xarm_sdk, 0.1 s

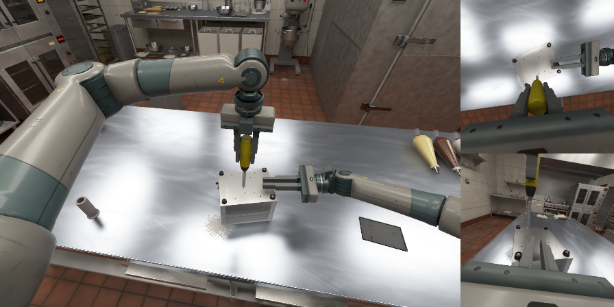R 597 -47 180, -1 99 -17, 100 1 0, 15. L 558 32 335, 1 -1 -100, 0 -100 1, 32. Camera 139 12 753, 71 11 -69, 15 -99 0
right.set_servo_cartesian([597.4, -47.1, 180.0, -179.4, -80.1, 89.8])
right.set_gripper_position(102)
left.set_servo_cartesian([558.1, 32.1, 335.1, 179.5, -0.4, -0.2])
left.set_gripper_position(215)

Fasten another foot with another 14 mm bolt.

right.set_servo_cartesian([597.4, -47.3, 179.9, -179.4, -80.2, 89.8])
left.set_servo_cartesian([527.9, 71.0, 332.3, 179.7, 0.1, -0.2])
left.set_gripper_position(150)
